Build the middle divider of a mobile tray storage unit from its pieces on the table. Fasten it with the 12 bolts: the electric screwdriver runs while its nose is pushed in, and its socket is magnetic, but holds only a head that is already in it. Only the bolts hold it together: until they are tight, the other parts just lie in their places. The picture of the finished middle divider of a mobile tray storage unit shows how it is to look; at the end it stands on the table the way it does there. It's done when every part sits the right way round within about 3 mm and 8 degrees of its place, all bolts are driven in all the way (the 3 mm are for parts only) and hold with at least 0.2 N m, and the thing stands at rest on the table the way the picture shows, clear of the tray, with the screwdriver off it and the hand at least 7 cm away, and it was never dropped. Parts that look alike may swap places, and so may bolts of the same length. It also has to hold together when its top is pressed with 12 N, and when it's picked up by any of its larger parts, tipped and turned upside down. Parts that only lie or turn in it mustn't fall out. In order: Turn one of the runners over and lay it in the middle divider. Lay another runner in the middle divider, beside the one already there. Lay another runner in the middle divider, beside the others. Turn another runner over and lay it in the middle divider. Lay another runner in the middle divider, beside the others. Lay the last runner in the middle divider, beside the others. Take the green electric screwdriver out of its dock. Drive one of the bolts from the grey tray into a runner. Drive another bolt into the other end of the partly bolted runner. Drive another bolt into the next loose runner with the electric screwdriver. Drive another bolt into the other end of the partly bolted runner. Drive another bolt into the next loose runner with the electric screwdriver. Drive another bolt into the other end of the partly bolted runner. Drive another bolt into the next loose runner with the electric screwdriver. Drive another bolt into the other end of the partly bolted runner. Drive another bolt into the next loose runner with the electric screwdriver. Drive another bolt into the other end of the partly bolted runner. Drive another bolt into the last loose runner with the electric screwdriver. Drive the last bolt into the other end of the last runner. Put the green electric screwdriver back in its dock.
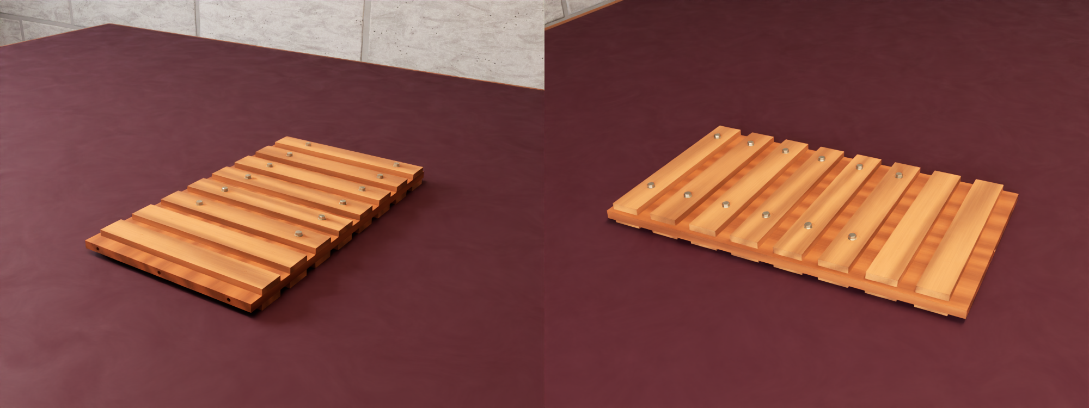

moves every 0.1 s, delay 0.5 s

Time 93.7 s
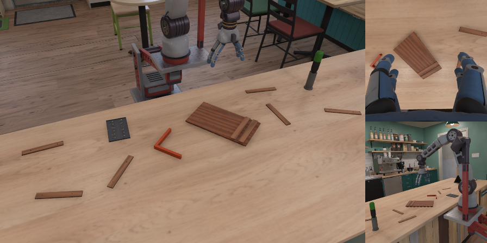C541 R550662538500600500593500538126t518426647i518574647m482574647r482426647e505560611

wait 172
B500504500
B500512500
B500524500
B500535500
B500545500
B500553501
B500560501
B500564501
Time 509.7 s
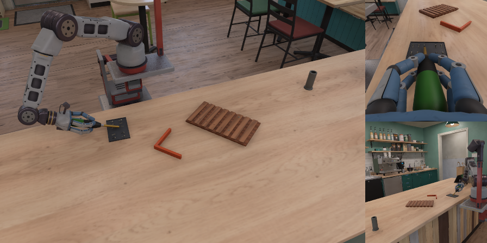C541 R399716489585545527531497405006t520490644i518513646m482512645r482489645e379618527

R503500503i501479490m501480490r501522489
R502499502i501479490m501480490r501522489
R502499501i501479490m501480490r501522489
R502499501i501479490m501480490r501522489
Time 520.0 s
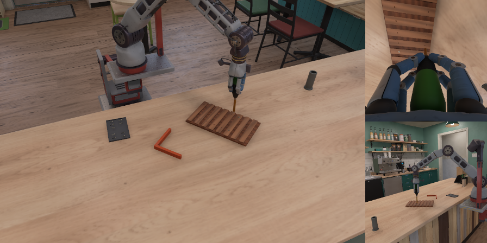C541 R561688518505600503541495591006t521490645i518512646m482512645r482489645e490586566

R499499500i501480490m501482491r501522489
R497500501i501480490m501482491r501522489
R495500501i501480490m501482491r501522489
R495500501i501480490m501482491r501522489
R496500501i501480490m501482491r501522489
R497501501i501480490m501482491r501522489
R498502500i501480490m501482491r501522489
R500502500i501480490m501482491r501522489
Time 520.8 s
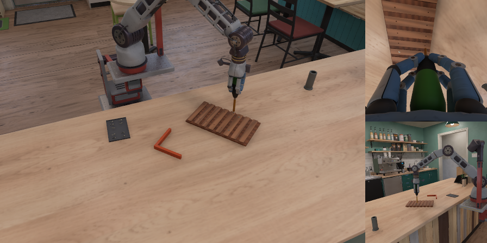C541 R561688518505600503541495591006t521490645i518512646m482512645r482489645e489586566

R500501500i501480490m501482491r501522489
R500501500t497513493i501480490m501482491r501522489
R500502500i501480490m501482491r501522489
R500502500i501480490m501482491r501522489
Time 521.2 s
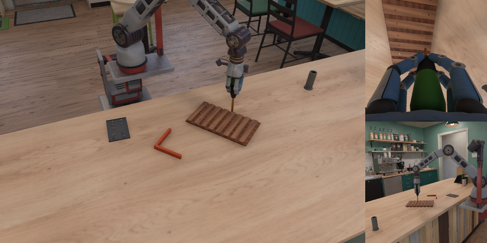C541 R559689518505600503541495591006t521490645i518512646m482512645r482489645e488585566

R500501500i501480490m501482491r501522489
R500502500i501479490m501482491r501522489
R500499500i501479490m501482491r501522489
Ri501479490m501482491r501522489
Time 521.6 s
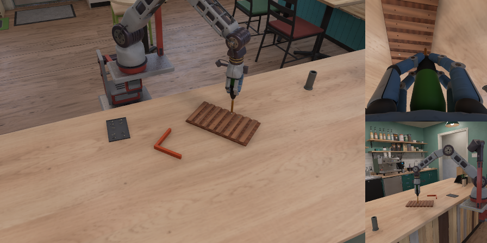C541 R559690518505600503541495591006t520490645i518512646m482512645r482489645e489585566

Ri501479490m501482491r501522489
Ri501479490m501482491r501521489
Ri501479490m501482491r501521489
Ri501479490m501482491r501522489
Ri501479490m501482491r501521489
Ri501479490m501482491r501521489
R500499501i501479490m501482491r501521489
R501500502i501479490m501482491r501521489
R500500501i501479490m501482492r501521490
R499499500i501479490m501482492r501521490
R498500499i501479490m501482492r501521490
R499500499i501479490m501482492r501521490
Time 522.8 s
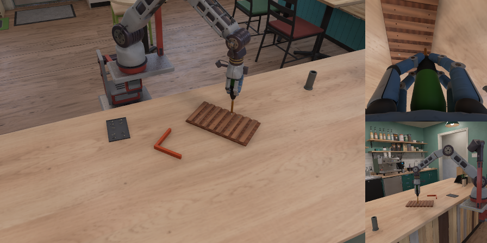C541 R559691518505600503541495591006t520490645i518512646m482512645r482489645e489585566

Ri501479490m501482492r501521490
R500500498i501479490m501482492r501521490
R501500498i501479490m501482492r501521490
R502500500i501479490m501482492r501521490
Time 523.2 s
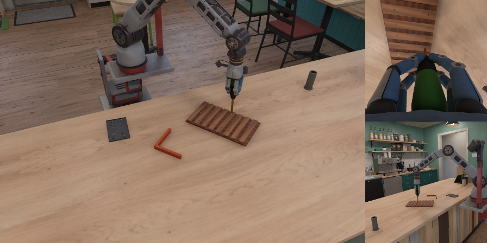C541 R559691519505600503541495591006t520490645i518512646m482512645r482489645e489585566

Rm501482491r501521489
R501499501m501482491r501521489
R500499501m501482491r501521489
R500500502m501482491r501521489
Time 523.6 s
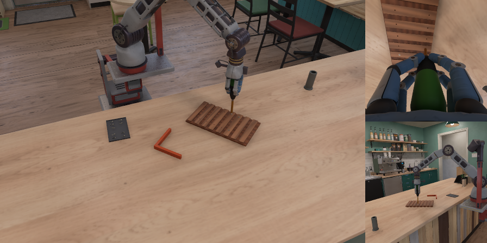C541 R559691518505600503541495591006t520490645i518512646m482512645r482489645e489585566

R499500501i501479490m501482492r501521490
R499499499i501479490m501482492r501521490
Ri501479490m501482492r501521490
Ri501479490m501482492r501521490
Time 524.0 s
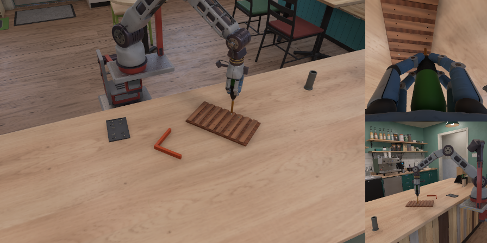C541 R559691518505600503541495591006t520490645i518512646m482512645r482489645e489586566

Ri501479490m501482492r501521490
Ri501479490m501482492r501521490
Ri501479489m501482491
Ri501479489m501482491
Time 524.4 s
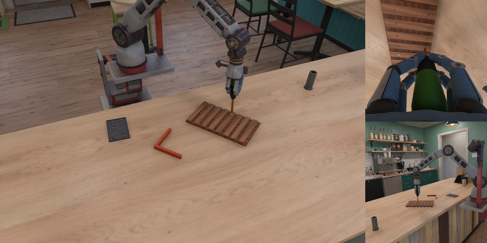C541 R559691518505600503541495591006t520490645i518512646m482512645r482489645e489585566

R501500501i501479490m501482492r501521490
R501500502i501479490m501482492r501521490
R500500502i501479490m501482492r501521490
R498500501i501479490r501521490
Ri501479490r501521490
R498499499i501479490r501521490
Rt498513493i501479489m501482491r501521490
R499500498i501479489m501482491
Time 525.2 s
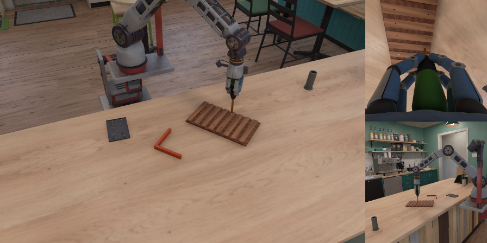C541 R559691519505600503541495591006t520490645i518512646m482512645r482489645e489585566

Ri501479490m501482492r501521490
R500499498i501479490m501482492r501521490
R501498498i501479490m501482492r501521490
R502499498i501479490m501482492r501521490
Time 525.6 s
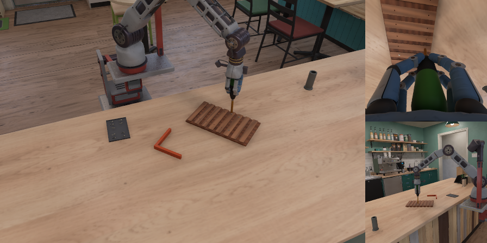C541 R559691519505600503541495591006t520490645i518512646m482512645r482489645e488585566

R502500499i501479489r501521489
R502501500i501479489r501521489
R502500501i501479489m501482491r501521489
R501500502m501482491r501521489
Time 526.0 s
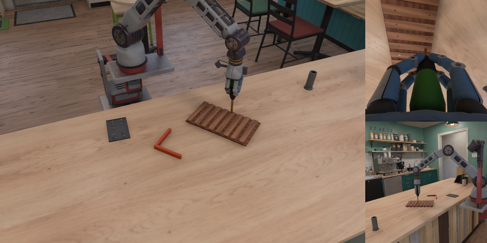C541 R559691518505600503541495591006t520490645i518512646m482512645r482489645e488585566

R501500502i501479490m501482492r501521490
R500500502i501479490m501482492r501521490
R500500502i501479490m501482492r501521490
R499500502m501482491
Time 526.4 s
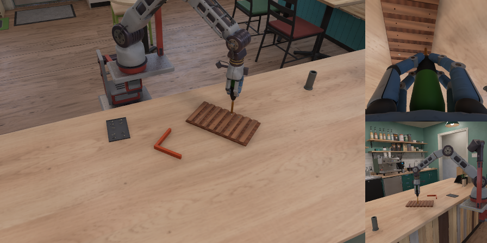C541 R559692518505600504541495591006t520490645i518512646m482512645r482488645e489586565

R498500500i501479489m501482491
R498500498i501479489m501482491
Ri501479490m501482492r501521490
Ri501479490m501482492r501521490
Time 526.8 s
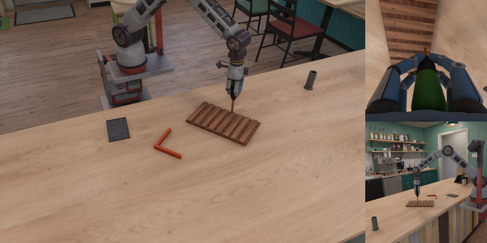C541 R560692518505600503541495591006t520490645i518512646m482512645r482489645e489586565

Ri501479490m501482492r501521490
Ri501479489m501482491r501521489
Ri501479489m501482491r501521489
Ri501479490m501482492r501521490
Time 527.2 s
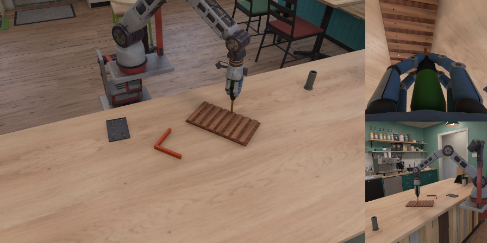C541 R559693518505600503541495591006t521490645i518512646m482512645r482489645e489586566

R500501500i501479490m501482492r501521490
R500503500i501479490m501482492r501521490
R500505500i501479490m501482492r501521490
R500506500i501479490m501482492r501521490
Ri501479490m501482492r501521490
Ri501479490m501482492r501521490
Ri501479490m501482492r501521490
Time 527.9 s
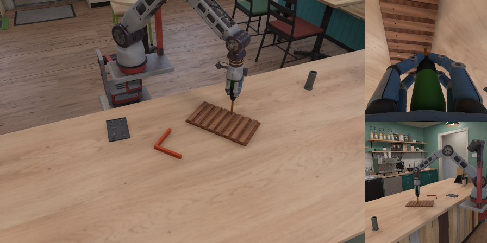C541 R559693518505600503541495591006t520490645i518512646m482512645r482489645e489586565

Ri501479490m501482492r501521490
R500504500i501479490m501482492r501521490
R500505500i501479490m501482492r501521490
Ri501479490m501482492r501521490
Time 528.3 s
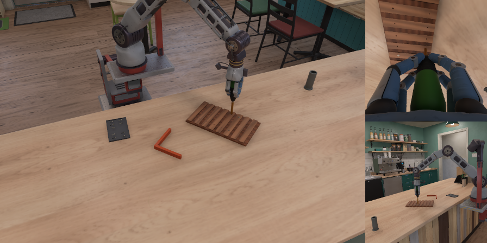C541 R559694518505600503541495591006t520490645i518513646m482512645r482489645e490586565

Ri501479490m501482492r501521490
Ri501479490m501482492r501521490
Ri501479490m501482492r501521490
Ri501479490m501482492r501521490
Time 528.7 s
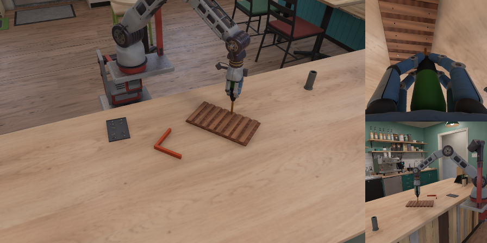C541 R559694518505600503541495591006t520490645i518513646m482512645r482489645e490586565

R499505500i501479490m501482492r501521490
Ri501479490m501482492r501521490
Ri501479490m501482492r501521490
Ri501479490m501482492r501521490
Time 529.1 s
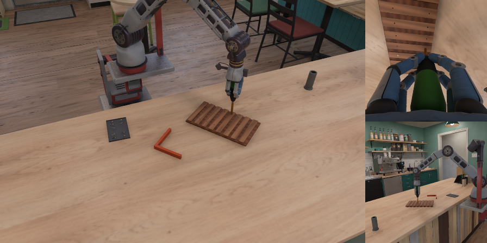C541 R559694518505600503541495591006t520490645i518513646m482512645r482489645e490587565

Ri501479490m501482492r501521490
Ri501479490m501482492r501521490
R500505501i501479490m501482492r501521490
Ri501479490m501482492r501521490
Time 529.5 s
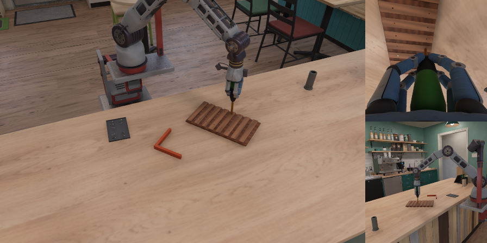C541 R559694518505600503541495591006t520490645i518513646m482512645r482489645e490587565

Ri501479490m501482492r501521490
Ri501479490m501482492r501521490
Ri501479490m501482492r501521490
Ri501479490m501482492r501521490
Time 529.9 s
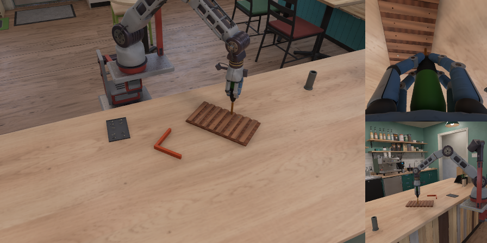C541 R559694518505600503541495591006t520490645i518513646m482512645r482489645e490587565

Ri501479490m501482492r501521490
R499505500i501479490m501482492r501521490
Ri501479490m501482492r501521490
Ri501479490m501482492r501521490
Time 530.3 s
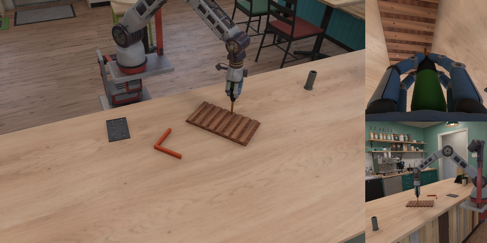C541 R559694518505600503541495591006t520490645i518513646m482512645r482489645e490587565

Ri501479490m501482492r501521490
Ri501479490m501482492r501521490
Ri501479490m501482492r501521490
R500505500i501479490m501482492r501521490
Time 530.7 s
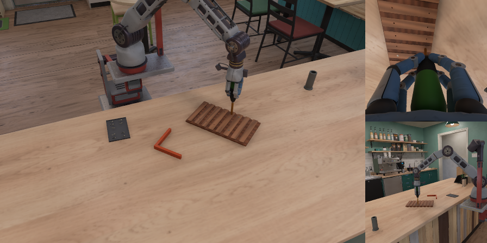C541 R559695518505600503541495591006t520490645i518513646m482512645r482489645e490587565

Ri501479490m501482492r501521490
Ri501479490m501482492r501521490
Ri501479490m501482492r501521490
Ri501479490m501482492r501521490
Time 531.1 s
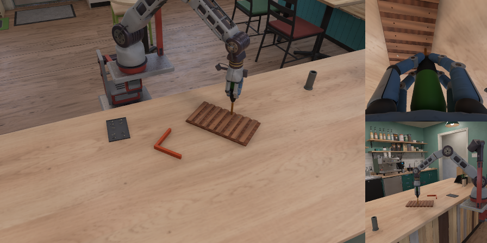C541 R559695518505600503541495591006t520490645i518513646m482512645r482489645e490587565

Ri501479490m501482492r501521490
Ri501479490m501482492r501521490
Ri501479490m501482492r501521490
R499505500i501479490m501481491r501520490
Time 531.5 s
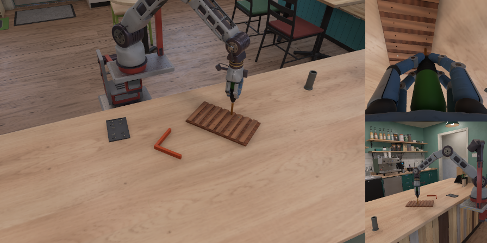C541 R559695518505600503541495591006t520490645i518513646m482512645r482489645e490587565

Ri501479490m501481491r501520490
Ri501478489m501481491r501521490
Ri501478490m501482492r501521490
Ri501478490m501482492r501521490
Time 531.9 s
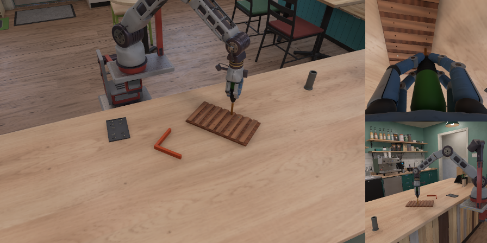C541 R559695518505600503541495591006t520490645i518512646m482513645r482489645e490587565

Ri501478490m501482492r501521490
Ri501478490m501482492r501521490
Ri501478490m501482492r501521490
Ri501478490m501482492r501521490
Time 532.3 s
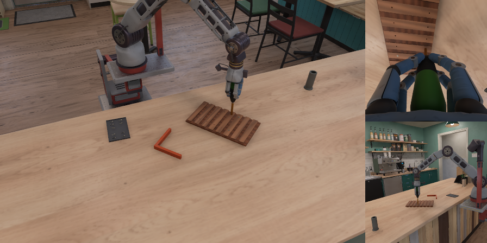C541 R559695518505600503541495591006t520490644i518513646m482512645r482489645e490587565

Ri501478490m501482492r501521490
Ri501478490m501482492r501521490
Ri501478490m501482492r501521490
Ri501478489m501482492r501521490
Ri501478489m501482492r501521490
Ri501478489m501482492r501521490
Ri501478490m501482492r501521490
Ri501478489m501482492r501521490
Ri501478489m501482492r501521490
Ri501478489m501482492r501521490
Rt497513494i501478489m501482492r501521490
Ri501478489m501482492r501521490
Ri501478489m501482492r501521490
Ri501478490m501482492r501521490
Ri501478489m501482492r501521490
Ri501478489m501482492r501521490
Ri501478489m501482492r501521490
Ri501478489m501482492r501521490
Ri501478489m501482492r501521490
Ri501478489m501482492r501521490
Ri501478489m501482492r501521490
Ri501478489m501482492r501521490
Ri501478489m501482492r501521490
Ri501478489m501482492r501521490
Ri501478489m501482492r501521490
Ri501478489m501482492r501521490
Ri501478489m501482492r501521490
Ri501478489m501482492r501521490
Ri501478489m501482492r501521490
Ri501478489m501482492r501521490
Ri501478489m501482492r501521490
Ri501478489m501482492r501521490
Ri501478489m501482492r501521490
Ri501478489m501482492r501521490
Ri501478489m501482492r501521490
Ri501478489m501482492r501521490
Ri501478489m501482492r501521490
Ri501478489m501482492r501521490
Ri501478489m501482492r501521490
Ri501478489m501482492r501521490
Ri501478489m501482492r501521490
Ri501478489m501482492r501521490
Ri501478489m501482492r501521490
Ri501478489m501482492r501521490
Ri501478489m501482492r501521490
Ri501478489m501482492r501521490
R500502501i501478489m501482492r501521490
R499498501i501478489m501482492r501521490
R494498499501500496500i501478489m501482492r501521490
R487501496503500490500i501478489m501482492r501521490
R481503494505500485500i501478489m501482492r501521490
R479504494505500483500i501478489m501482492r501521490
R478505494505500483500i501478489m501481492r501521490
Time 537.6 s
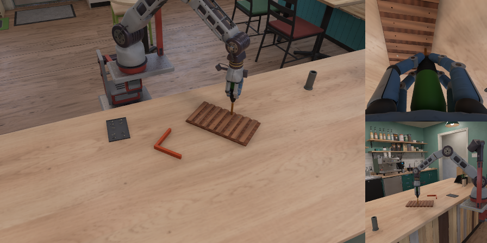C541 R559695518505600503541495591006t520490645i518513646m482512645r482489645e490587565

R479505494505500483500i501478489m501481492r501521490
R482504495505500485500i501478489m501481492r501521490
R487500496504500489500i501478489m501482491r501521489
R489495497502501493500i501478489m501482491r501521489
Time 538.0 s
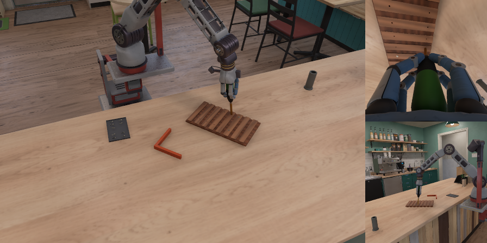C541 R554695517521597508539484590006t520490645i518513646m482512645r482489645e484583564

R488491497502502497500i501478489m501482491r501521489
R483489497503504499500i501478489m501482491r501521489
R476490496504506499500i501478489m501482491r501521489
R467492495505509499500i501479489m501482491r501521489
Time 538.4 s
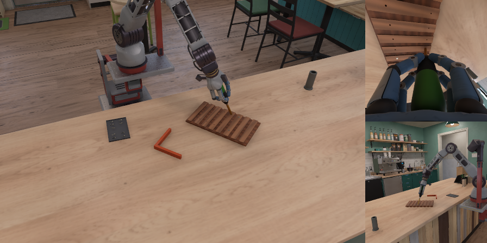C541 R547697515542589515534469589006t520490645i518512646m482512645r482489645e474579560

R459494493507511499500i501479489m501482491r501521489
R453496492509513499500i501479489m501482491r501521489
R449498491511515499500i501479489m501482491r501521489
R447499491512516499500i501479489m501482491r501521489
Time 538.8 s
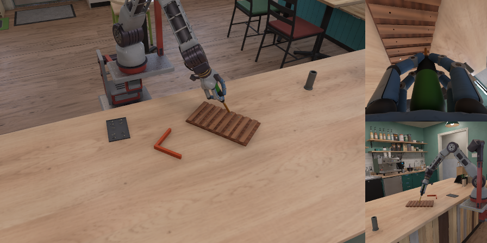C541 R541693513547587516536464586007t520490645i518512646m482512645r482489645e469577559

R447500491513517499500i501479489m501482491r501521489
R447502491514518499500i501479489m501482491r501521489
R448504491515518499500i501479489m501482491r501521489
R448504491516519499500i501479489m501482492r501521489
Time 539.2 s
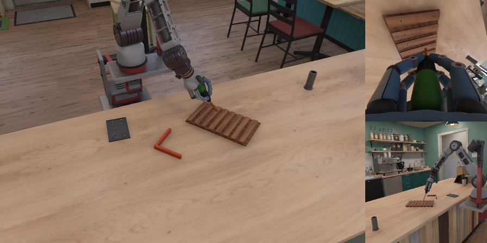C541 R523691510552584517550455574007t520490645i518512646m482512645r482488645e459574559

R448504491517519499500i501479490m501483492r501521489
R447505491518519499500i501479490m501483492r501521489
R448506491518519499500i501479490m501483492r501521489
R448507491519518500500i501479490m501483492r501521489
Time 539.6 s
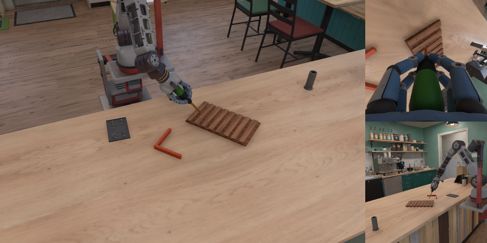C541 R501692506558579519564441549007t520490645i518512646m482512645r482488645e448572556

R448508490520518500500i501479490m501483492r501522489
R448508490520518500500i501479490m501483492r501522489
R448508491520517500500i501479490m501483492r501522489
R448508491521517500500i501479490m501483492r501522489
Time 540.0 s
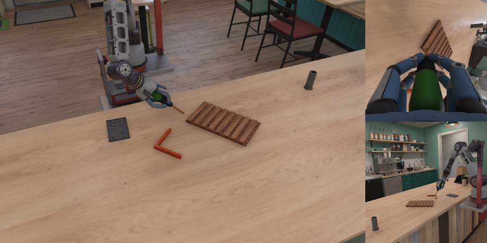C541 R479694502565573521572432513007t520490645i518512646m482512645r482488645e436575550

R448509491521516499500i501479490m501483492r501522489
R448509492521515500500i501479490m501483492r501522489
R449510492521515500500i501479490m501483492r501522489
R449509492520514500500i501479490m501483492r501522489
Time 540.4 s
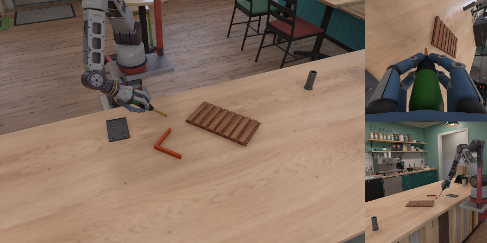C541 R457697498572566522570433474007t520490645i518512646m482512645r482488646e422580542

R449509492520513500500i501479490m501483492r501522489
R449510492520512500500i501479490m501483492r501522489
R449511492519511500500i501479490m501482492r501522489
R449511492518510500500i501479490m501482492r501522489
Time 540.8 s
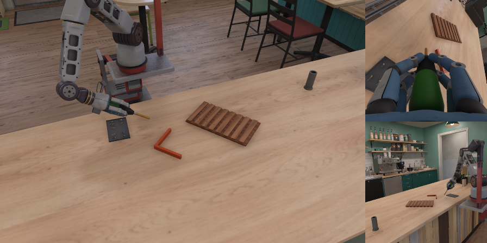C541 R435700494578558524559447439006t520490645i518512646m482512645r482488646e407589536

R451511492516509501500i501479490m501482492r501522489
R456511493514507501500t498514493i501479490m501482492r501522489
R463510494511505500500i501479490m501482492r501522489
R471510496508504500500i501479490m501482491r501522489
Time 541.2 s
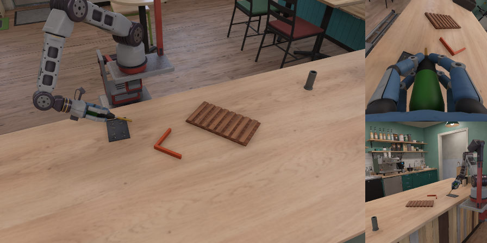C541 R413704491583550525545468416006t520490645i518512646m482512645r482488646e392601531

R478509497506503500500i501479490m501482491r501521489
R485508498504502500500i501479490m501482491r501521489
R489507498503501500500i501479490m501482491r501521489
R494504499502501500500i501479490m501482491r501521489
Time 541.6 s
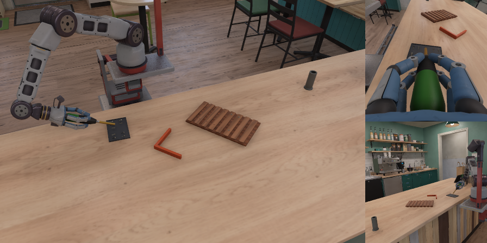C541 R393709487585545526534489407006t520490645i518512646m482512645r482488645e379615529

R497502500i501479490m501482491r501521489
Ri501479490m501482491r501521489
Ri501479490m501482491r501521489
Ri501479490m501482491r501521489
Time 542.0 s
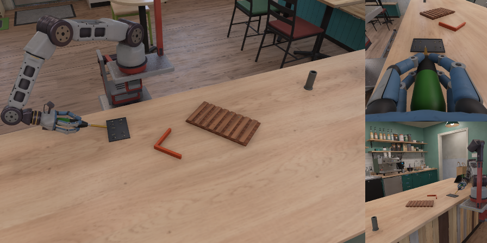C541 R385713486587543526531497405006t520490645i518512646m482512645r482488645e373624528

Ri501479490m501482491r501521489
Ri501479490m501482491r501521489
Ri501479490m501482491r501521489
Ri501479490m501482491r501521489
Ri501479490m501482491r501521489
Ri501479490m501482491r501521489
Ri501479490m501482491r501521489
